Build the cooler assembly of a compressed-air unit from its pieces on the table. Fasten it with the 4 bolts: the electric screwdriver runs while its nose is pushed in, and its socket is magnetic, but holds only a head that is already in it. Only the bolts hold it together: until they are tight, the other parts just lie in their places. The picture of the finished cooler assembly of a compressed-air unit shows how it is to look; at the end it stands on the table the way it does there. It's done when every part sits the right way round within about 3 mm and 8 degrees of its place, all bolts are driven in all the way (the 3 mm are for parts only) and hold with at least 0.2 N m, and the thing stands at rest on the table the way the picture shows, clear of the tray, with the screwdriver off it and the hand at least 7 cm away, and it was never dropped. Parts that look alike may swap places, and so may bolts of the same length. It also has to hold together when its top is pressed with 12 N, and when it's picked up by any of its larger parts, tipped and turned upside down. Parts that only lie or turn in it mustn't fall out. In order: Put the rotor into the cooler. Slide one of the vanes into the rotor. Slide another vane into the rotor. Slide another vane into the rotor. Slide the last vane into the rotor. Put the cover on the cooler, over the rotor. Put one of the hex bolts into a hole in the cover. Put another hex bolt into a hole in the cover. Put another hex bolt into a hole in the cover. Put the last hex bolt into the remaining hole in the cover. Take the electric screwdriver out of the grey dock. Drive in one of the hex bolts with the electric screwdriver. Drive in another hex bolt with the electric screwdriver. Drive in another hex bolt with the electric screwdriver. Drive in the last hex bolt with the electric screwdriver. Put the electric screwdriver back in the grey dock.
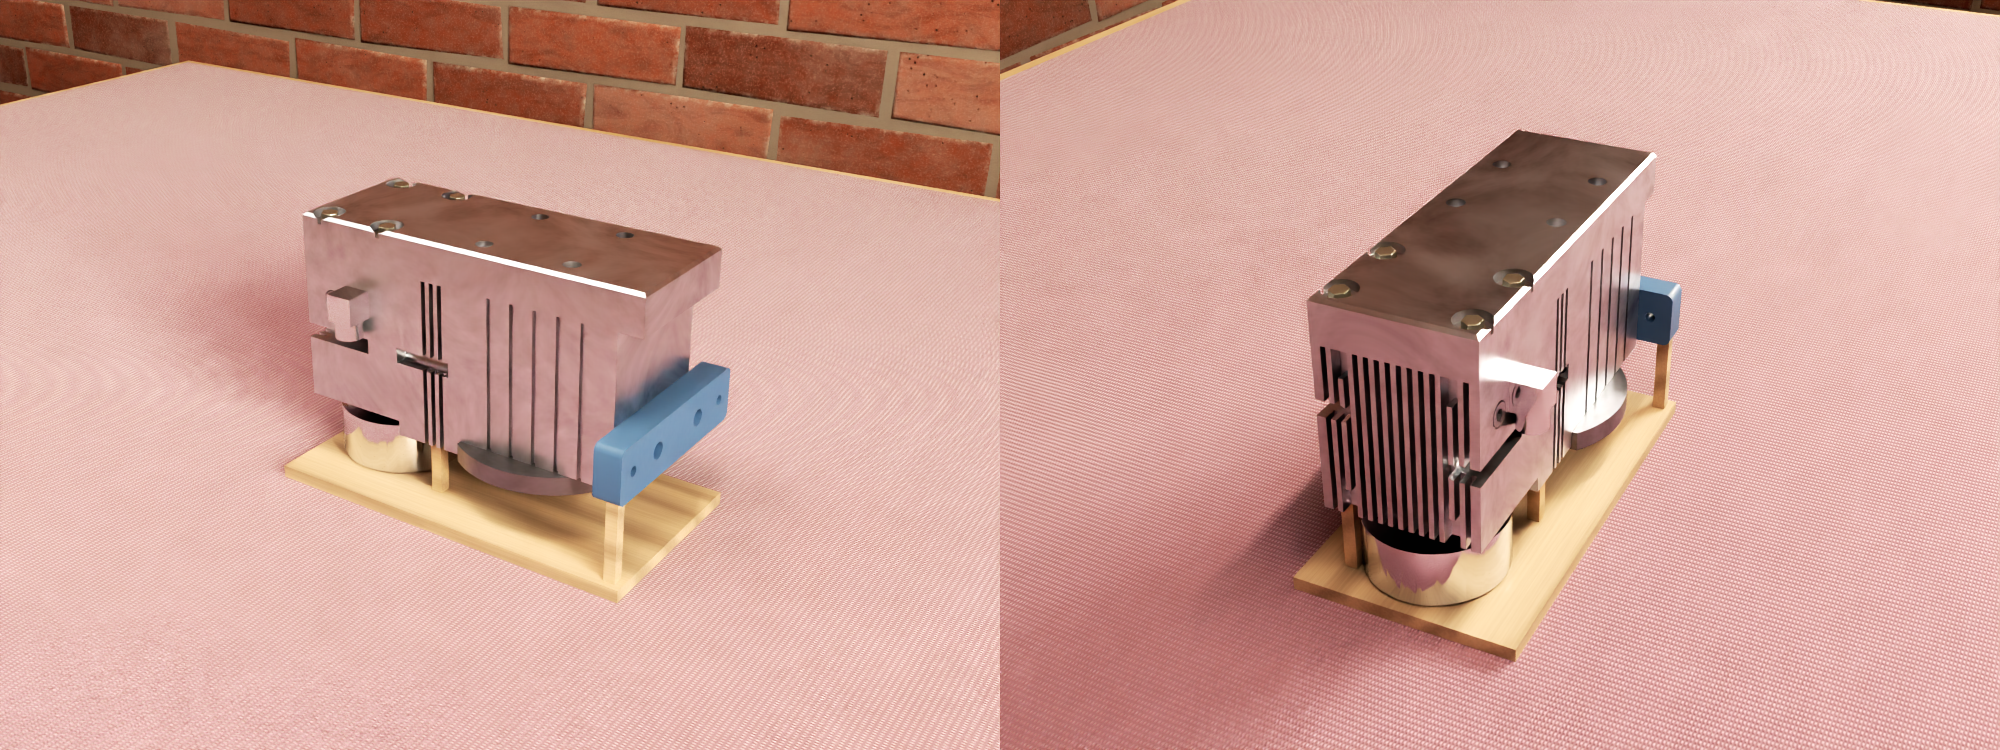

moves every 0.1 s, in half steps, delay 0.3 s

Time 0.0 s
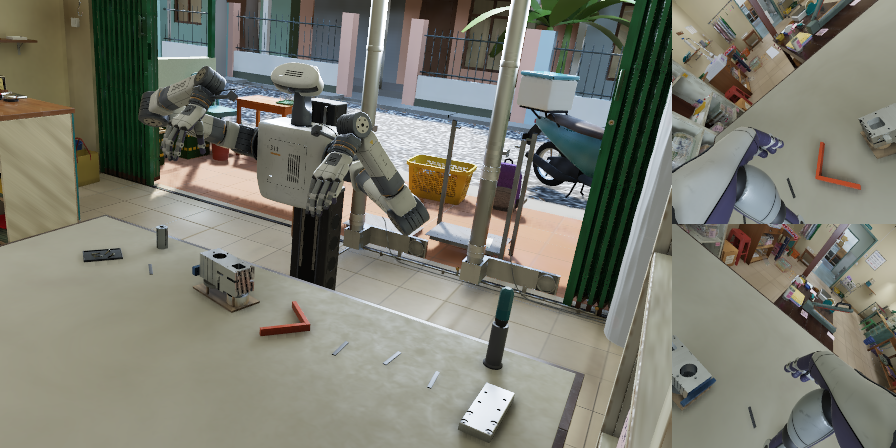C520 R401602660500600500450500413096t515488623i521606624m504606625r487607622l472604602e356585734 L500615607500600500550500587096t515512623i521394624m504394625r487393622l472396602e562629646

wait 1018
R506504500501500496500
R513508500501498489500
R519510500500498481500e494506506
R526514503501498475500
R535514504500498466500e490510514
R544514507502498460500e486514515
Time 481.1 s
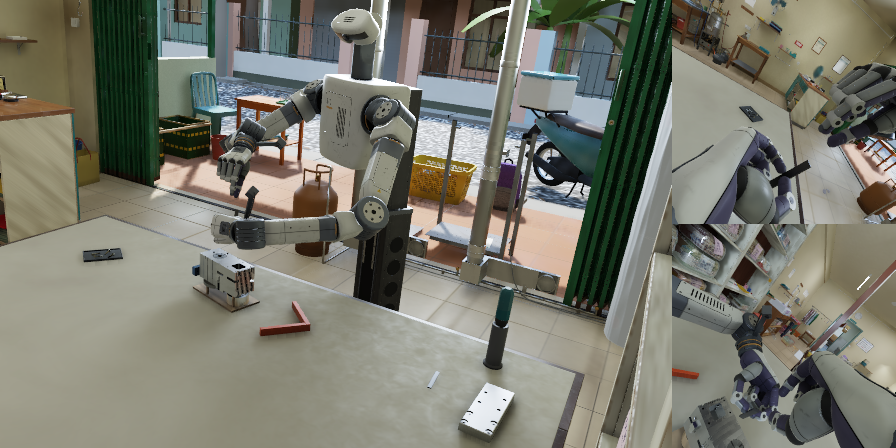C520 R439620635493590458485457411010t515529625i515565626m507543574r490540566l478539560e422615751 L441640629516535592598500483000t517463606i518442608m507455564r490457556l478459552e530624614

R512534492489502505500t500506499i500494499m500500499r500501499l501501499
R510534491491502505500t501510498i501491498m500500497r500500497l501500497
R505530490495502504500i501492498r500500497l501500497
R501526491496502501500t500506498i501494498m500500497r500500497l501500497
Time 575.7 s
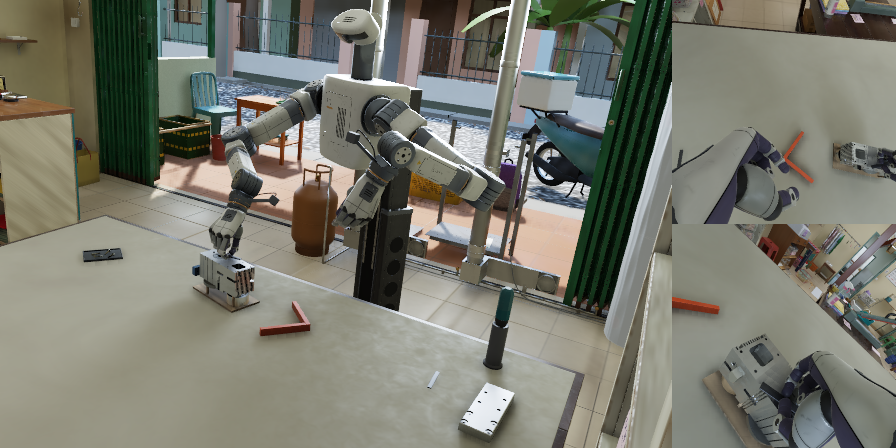C520 R437667628499600498461497408000t518540603i519557607m506545564r490542557l478541551e426607732 L510615588459572556525449583009t515471625i515436625m506457574r490460566l479461560e604599620

Rt500500501m500500501r500500501l500500501
Rt500501501
hold
Ri501498499r500500499
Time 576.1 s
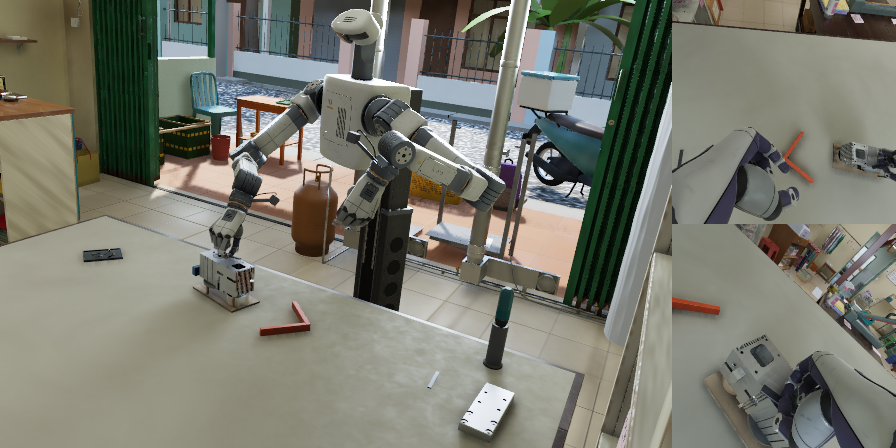C520 R438667628499600498461498408000t518541603i519555607m506545564r490542556l478541551e434619734 L510615588459572556525449583009t515471625i515436625m506457574r490460566l479461560e604599620

Rm500500499l501500499
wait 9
R501502502 L494500502499502502500
R501496502 L489500505495506504500
R499484502i500497499 L479502513490510507500
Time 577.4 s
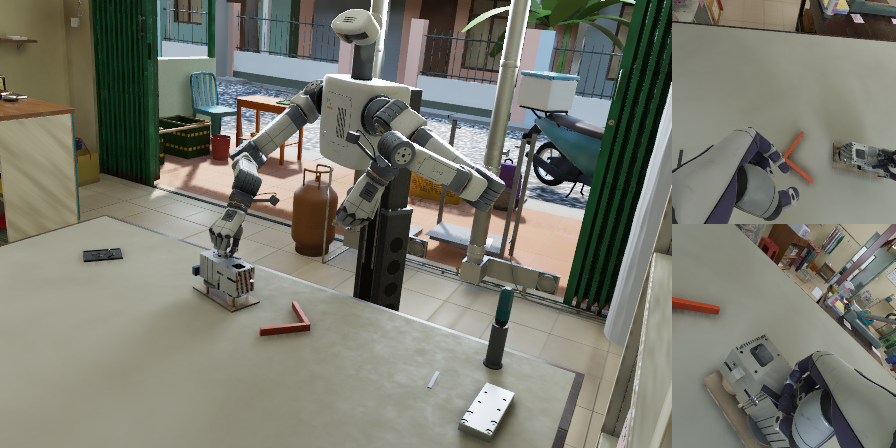C520 R437667628499600498461498408000t518542603i520555607m506545563r490542556l479541551e434619734 L510615588459572556525449583009t515471625i515436625m506457574r490460566l479461560e604599620

R498470501499500498500 L470500520485516511500
R497456503498498492500t500501500 L464500526479520515500
R500500500500500500500 L500500500500500500500
Ri500498499
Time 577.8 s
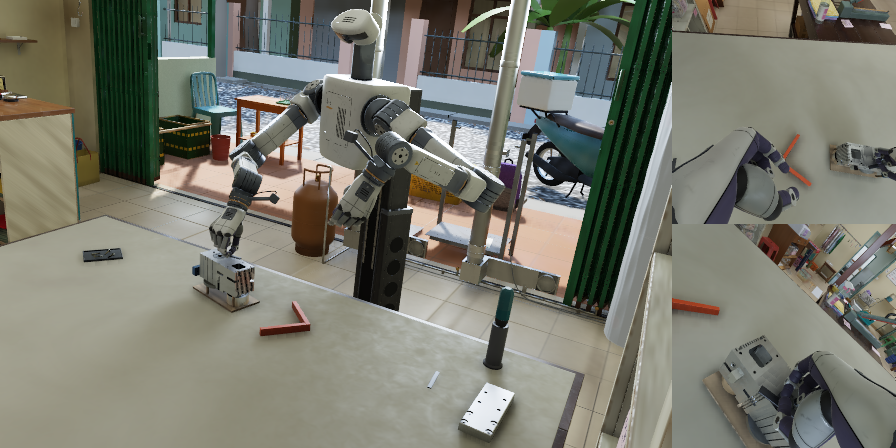C520 R437664628500600498461498408000t518542604i519554607m506545563r490542556l479541551e433618734 L506616590459573554533456584009t515471625i515436625m506457574r490460566l479461560e604600620

Rt500502500
hold
hold
hold
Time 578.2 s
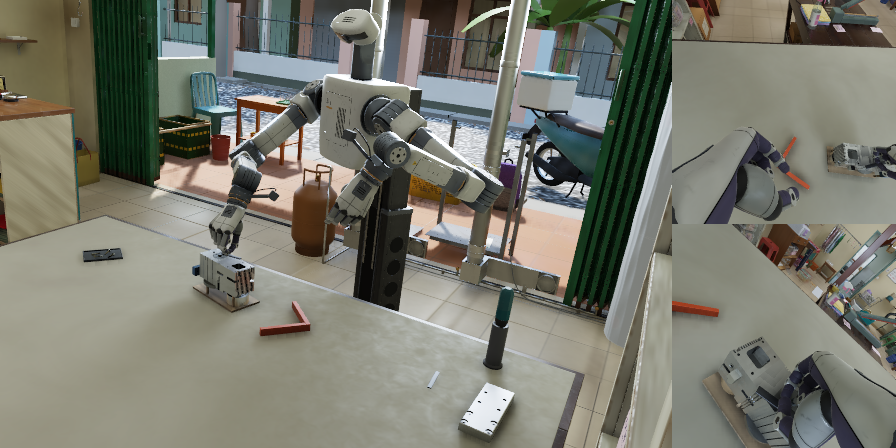C520 R437664628500600498461498408000t518542604i519554607m506545563r490542556l479541551e433619734 L506616590459573554533457584009t515471625i515436625m506457574r490460566l479461560e604600620

Ri500497499
hold
hold
Rt500502499
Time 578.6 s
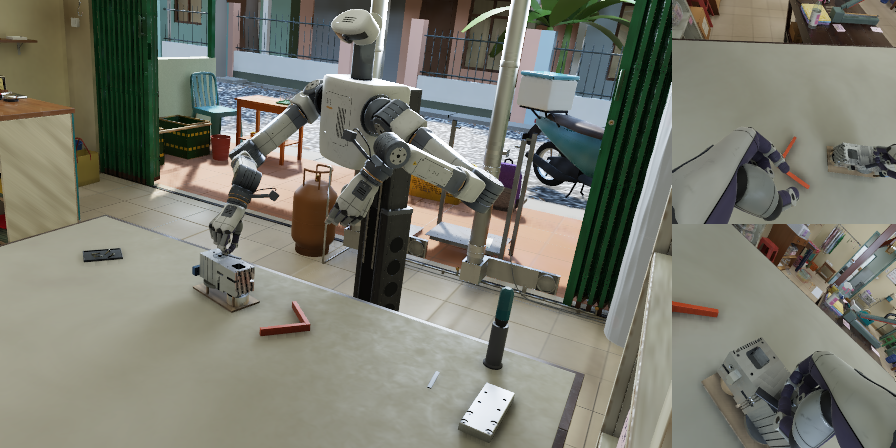C520 R437663628500600498461498408000t518542605i519554607m506545563r490542556l479541551e433619734 L506616590459573554533456584009t515471625i515436625m506457574r490460566l479461560e604600620

Ri501497498
hold
hold
hold
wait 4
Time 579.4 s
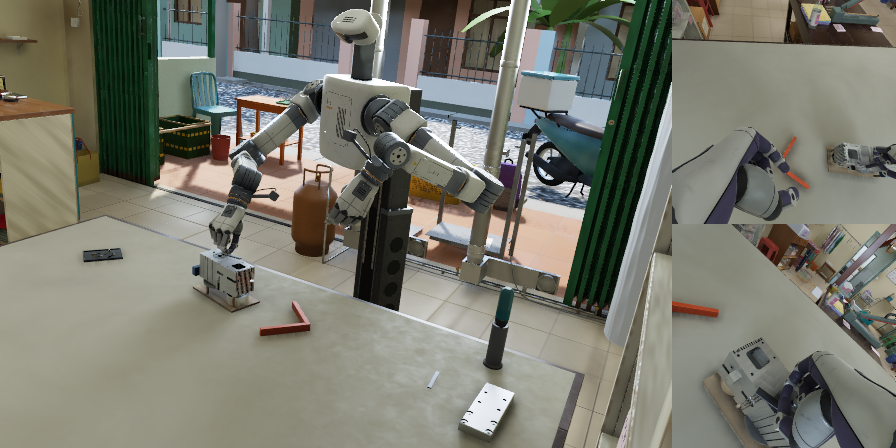C520 R437664628500600498461498408000t518542605i519553607m506545563r490542556l479541551e433619734 L506616590459573554533456584009t515471625i515436625m506457574r490460566l479461560e604600620

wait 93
Rt500501500i500498499m500500501r500500501l500500501
Rt500496501i499503500m500499505r500499502l500499502
R501498502500502500500t500490503i499508501m500498508r500500505l501498505
R501498502500504500500t500490502i499509501m500499505r500499504l501497505
R499498502500504500500t500493500l500499506
R499498502500504500500m500501504r500498504
R499500502501504502500l500500502
R501504502
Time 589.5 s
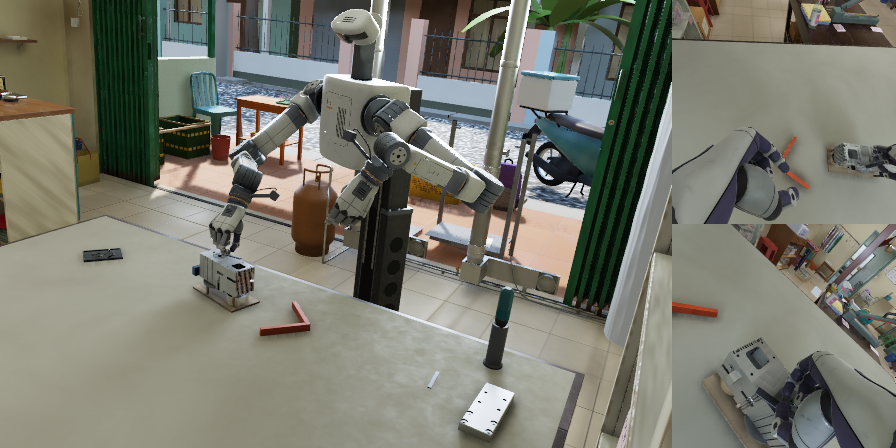C520 R437663628500600498460498409005t518533607i518562608m507543570r490541561l479539556e433619734 L506616590459573554533456584009t515471625i515436625m506457574r490460566l479461560e604600620

R502508499500502500500r500500502
R500510500r500501501
R500510500
R500508500
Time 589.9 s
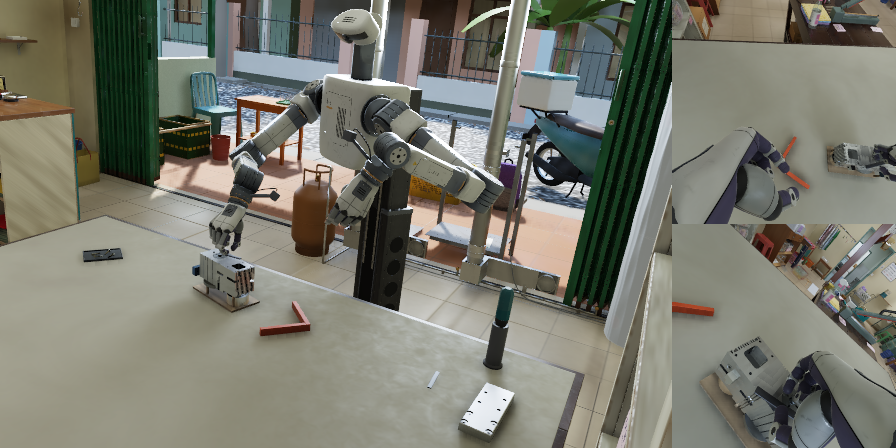C520 R437664629499600498458498409007t518531606i518563608m507544574r490539565l479539559e434619734 L506616590459573554533456584009t515471625i515436625m506457574r490460566l479461560e604600620

R500504500
hold
hold
hold
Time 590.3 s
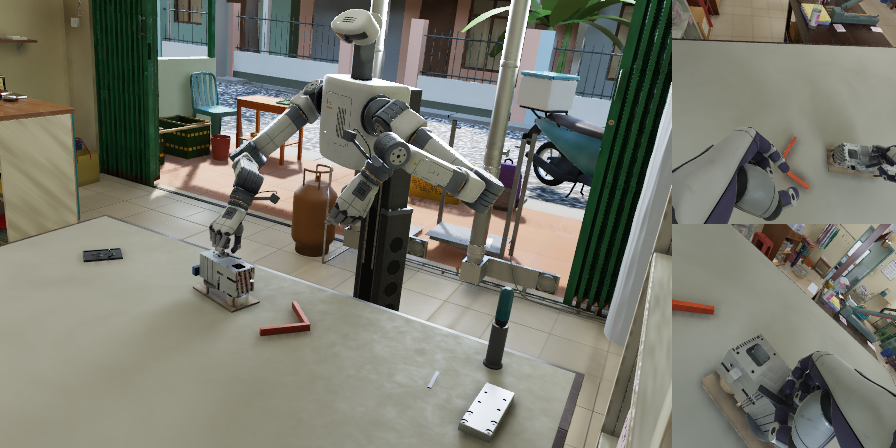C520 R437665629499600498457498410007t518531606i518563608m507544574r490540566l479539559e434620734 L506616590459573554533456584009t515471625i515436625m506457574r490460566l479461560e604600620

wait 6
R500502500
hold
R500504500
hold
R500504500
hold
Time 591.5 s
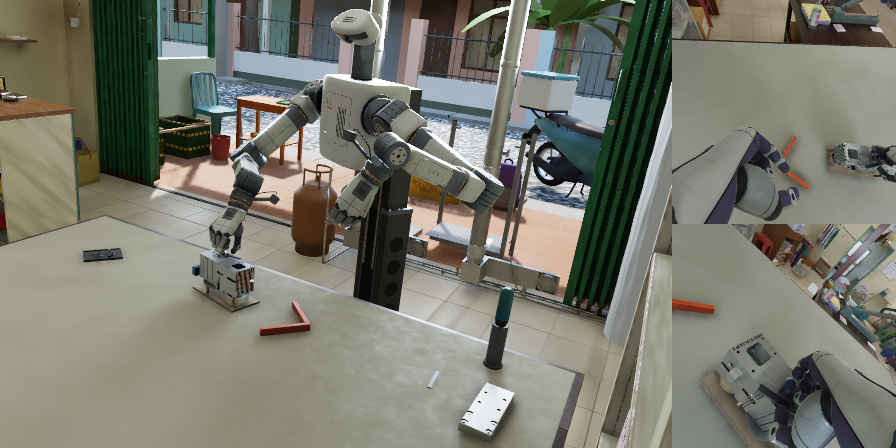C520 R437666629499600498457498410007t518531606i518563608m507544574r490540566l479539559e434620734 L506616590459573554533456584009t515471625i515436625m506457574r490460566l479461560e604600620

R500504500
Rt500501500i500498499
R500504500t500504499i500496498m500500498r500500498l500501498
Rm500500497r500500497l501500497
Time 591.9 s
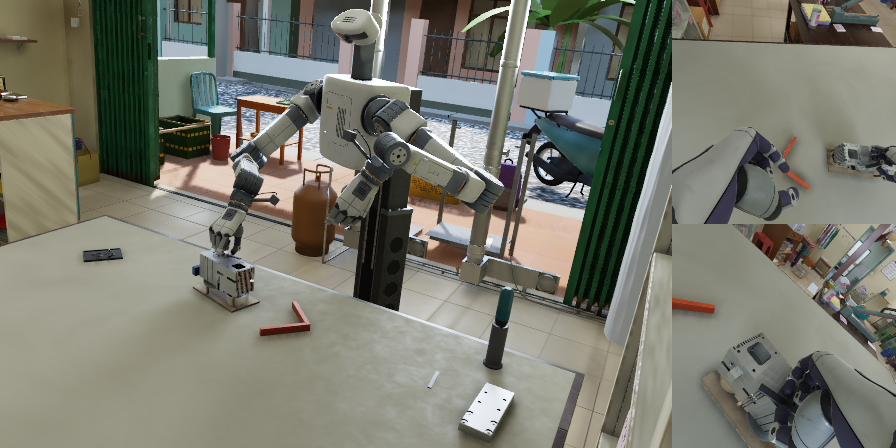C520 R437666629499600498457498410007t518531606i518563608m507544574r490540566l479539559e434620734 L506616590459573554533456584009t515471625i515436625m506457574r490460566l479461560e604600620

Rt500503499i500497499m500500497l501500497
Rt500502499m500500497r500500497l501500497
R500502500i500498500m500500497r500500497
Rt500502500i500498500m500500497l500500498
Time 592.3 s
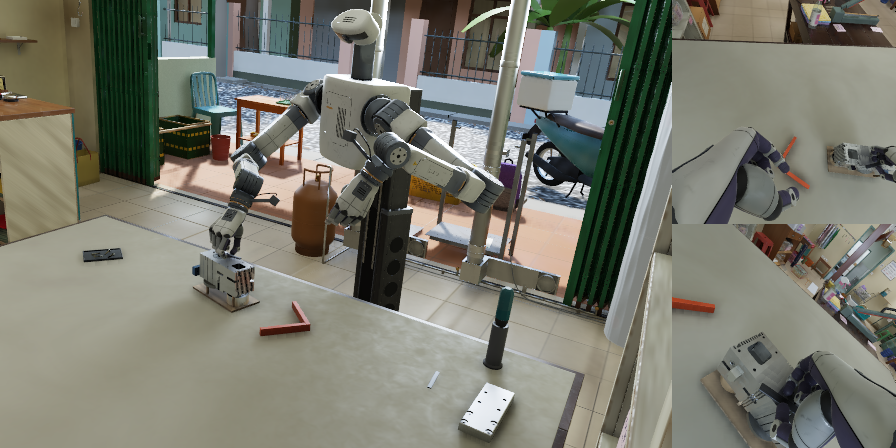C520 R437667629499600498457498410002t518535605i518559606m507544571r490540563l479539557e434620734 L506616590459573554533456584009t515471625i515436625m506457574r490460566l479461560e604600620

Ri500498500m500500497r500500497l500500498
R500504500t500502500i500498500m500500497l500501498
Ri500497500m500500497r499501498
Rt500503499m500500497l500501499
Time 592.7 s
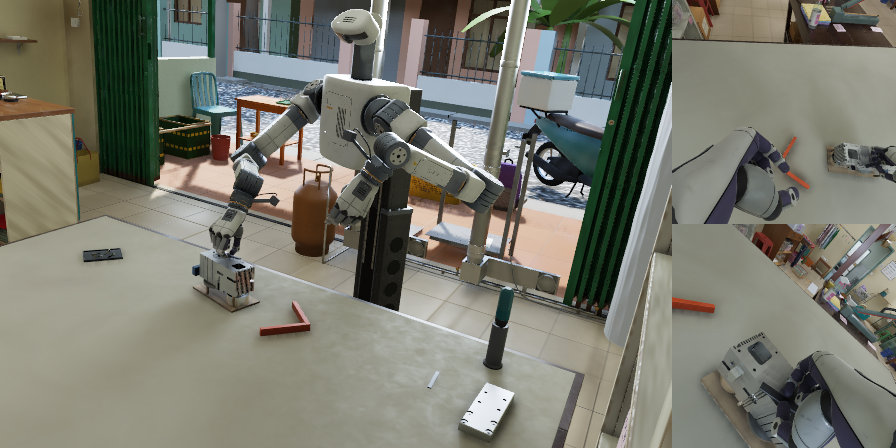C520 R437667629499600498457498410000t518536605i519558606m507544568r491540560l479539554e434620734 L506616590459573554533456584009t515471625i515436625m506457574r490460566l479461560e604600620

R500502500m500501498r500501499l500501499
Rr500501499
Rr500501499l500501499
Rt500504499r500501499
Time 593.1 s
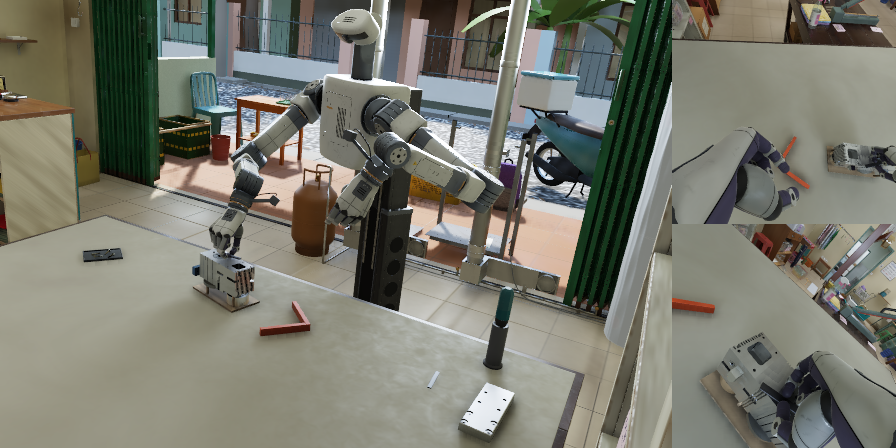C520 R437667629499600498457497410000t518536605i519557607m507544564r490541558l479541552e434620734 L506616590459573554533456584009t515471625i515436625m506457574r490460566l479461560e604600620

Ri500497499
hold
Re572566503
R500504500
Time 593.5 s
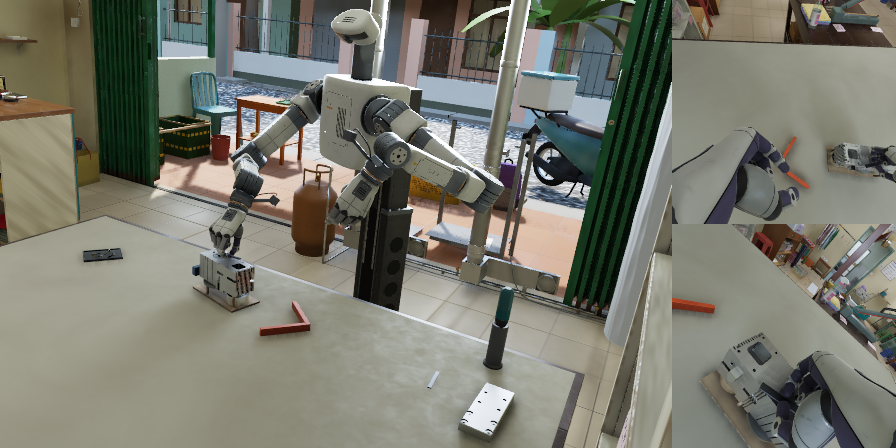C520 R437667629499600498457497410000t518537606i519557607m507545563r490542557l478542551e434620734 L506616590459573554533456584009t515471625i515436625m506457574r490460566l479461560e604600620

Rr499501500
Rt500502499
R498504501500506500500m500500501l500500501
R499504498500514500500r500500501
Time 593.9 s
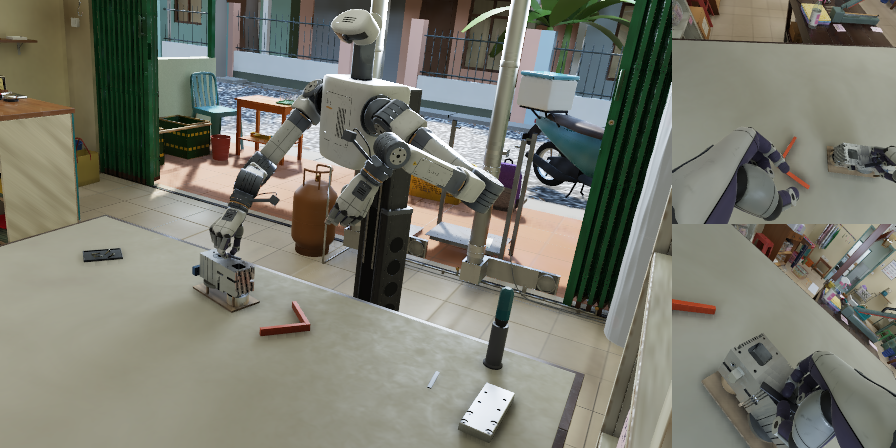C520 R438666628499600498457498410000t518537606i518557607m507545563r490542557l478542551e443629734 L507616590459573554533456584009t515471625i515436625m506457574r490460566l479461560e604600620

R499504496501522502500 L500500500
R500504494501524502500
R500502492500522500500
R500502492500522500500
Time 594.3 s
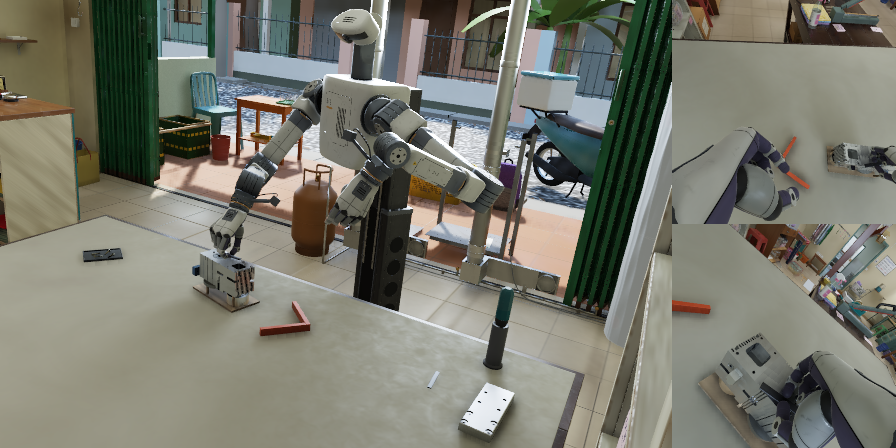C520 R437667628499600498450497414000t518537606i519557607m507545564r490543558l478542552e445629733 L506615590459573554533456584009t515471625i515436625m506457574r490460566l479461560e604600620

R500502492500522500500
R500504494500524500500
R501502496500518500500
hold
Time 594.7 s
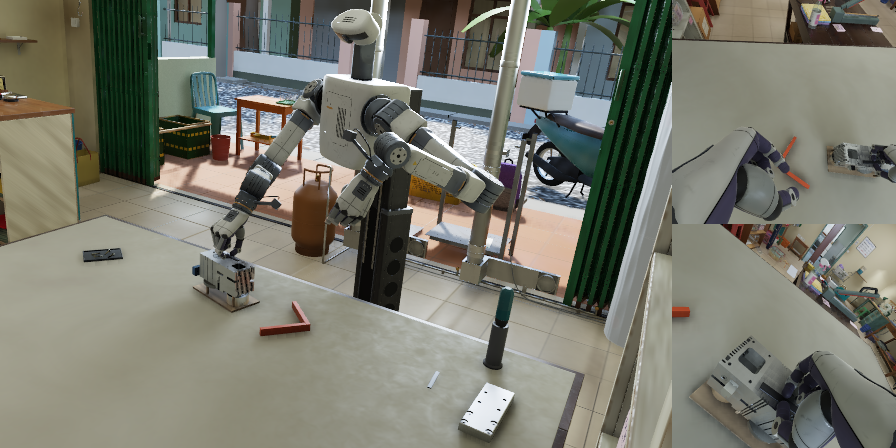C520 R437667627498600498437497422000t518537606i519557607m507545564r490543558l478542552e449630730 L506616590459573554533456584009t515471625i515436625m506457574r490460566l479461560e604600620

hold
hold
hold
hold
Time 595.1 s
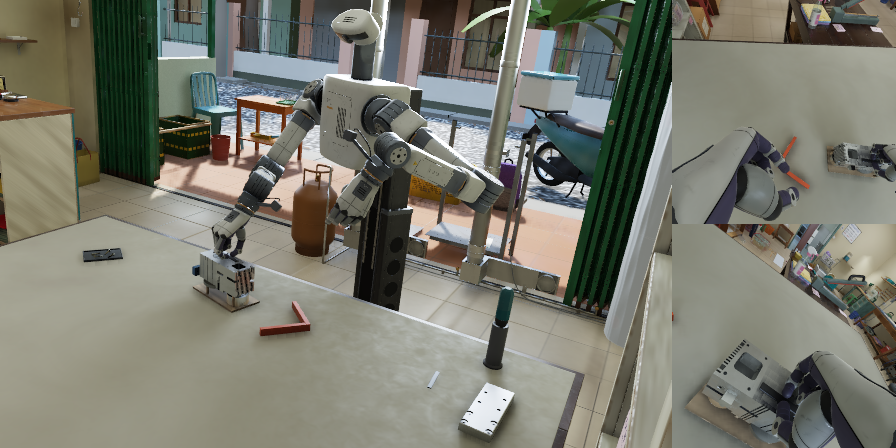C520 R437667626498600498431497428000t518537606i519557607m507545564r490543558l478542552e451630728 L506616590459573554533456584009t515471625i515436625m506457574r490460566l479461560e604600620

Rt501503498
Re534518496
hold
hold
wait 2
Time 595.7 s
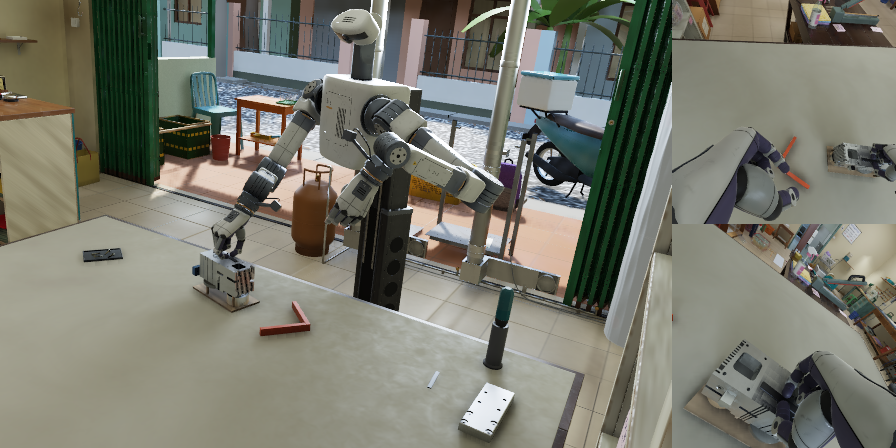C520 R437667626498600498431497428000t518537605i519557607m507545564r490543558l478542552e453631728 L506616590459573554533456584009t515471625i515436625m506457574r490460566l479461560e604600620

hold
hold
hold
hold
hold
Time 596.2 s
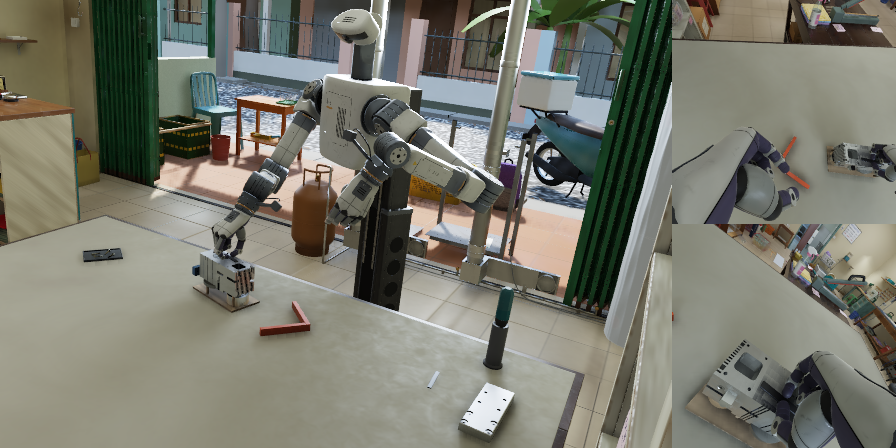C520 R437667626498600498431497428000t518537605i519557607m507545564r490543558l478542552e455632728 L506616590459573554533456584009t515471625i515436625m506457574r490460566l479461560e604600620

hold
hold
hold
Rt500503499
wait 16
Rt499503498
hold
hold
hold
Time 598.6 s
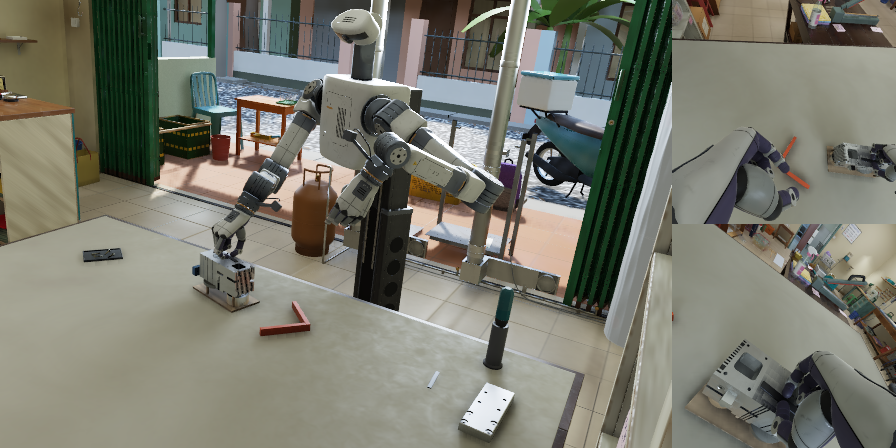C520 R437667626498600498431497428000t518537606i519557607m507545564r490543558l478542552e455632728 L506616590459573554533456584009t515471625i515436625m506457574r490460566l479461560e604600620

hold
hold
hold
hold
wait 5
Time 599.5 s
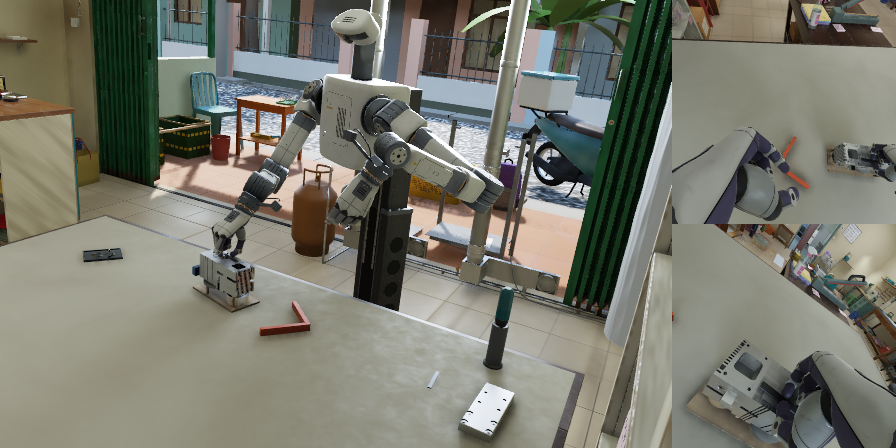C520 R437667626498600498431497428000t518537605i519557607m507545564r490543558l478542552e455632728 L506616590459573554533456584009t515471625i515436625m506457574r490460566l479461560e604600620

hold
hold
hold
hold
hold
hold
Rt500503499
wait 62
R499500498e487492500
R499496498
R498494501e481488500
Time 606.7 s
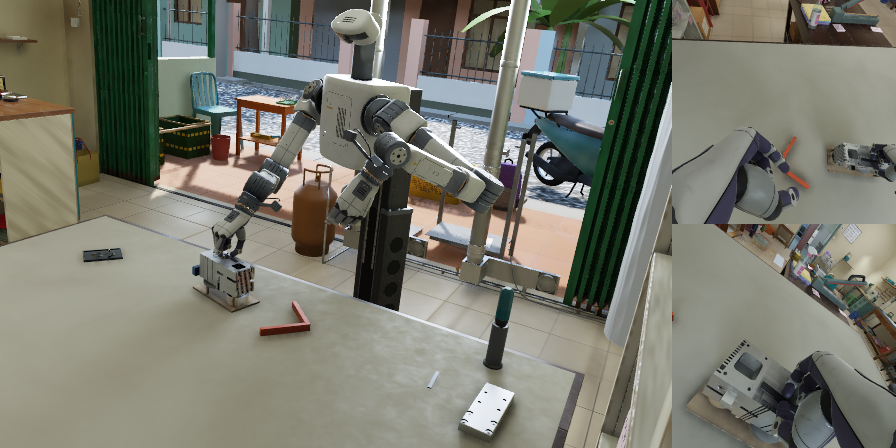C520 R437667626498600498431497428000t518537605i519557607m507545564r490543558l478542552e455632728 L506616590459573554533456584009t515471625i515436625m506457574r490460566l479461560e604600620

R500488500t500504498
R500484500r500500499e480486498
R502486499i501496498
R498490499m500500499e480486498
